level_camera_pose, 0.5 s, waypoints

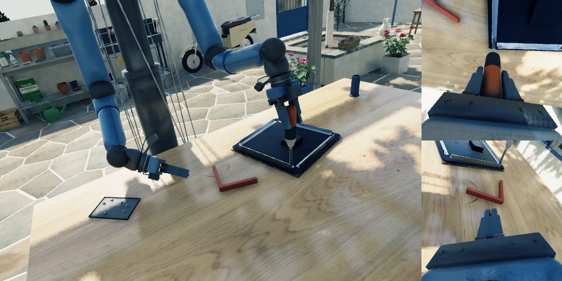R -174 516 720, 89 47 1, 29 -53 -79, 2. L 193 392 740, 17 95 -26, 84 -1 54, 39. Base. Camera 1342, -8 49 87, 99 16 0
R457629430589547501529447421002 L548598435517595474584499554039 B500500500

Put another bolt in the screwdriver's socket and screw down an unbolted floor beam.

R481627436595526484485492401005 L548599435517595475584499554029
